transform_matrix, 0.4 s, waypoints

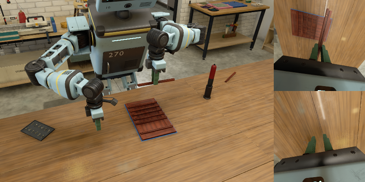R 531 -269 882, 0 1 -100, 100 -3 0, 25. L 514 19 1055, 0 0 -100, 100 -5 0, 11. Base. Camera 1304 -373 1604, -77 30 -57, 35 94 1
right matrix: 0.031 1.000 -0.004 0.531 1.000 -0.031 0.007 -0.269 0.007 -0.004 -1.000 0.882; gripper: 0.025
left matrix: 0.053 0.999 -0.001 0.514 0.999 -0.053 0.003 0.019 0.003 -0.001 -1.000 1.055; gripper: 0.011
base: 0.000 0.000 0.000

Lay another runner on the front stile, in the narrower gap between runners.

right matrix: 0.031 1.000 -0.004 0.531 0.999 -0.031 0.007 -0.269 0.007 -0.004 -1.000 0.882
left matrix: 0.053 0.999 -0.001 0.516 0.999 -0.053 0.003 0.022 0.003 -0.001 -1.000 0.914; gripper: 0.000
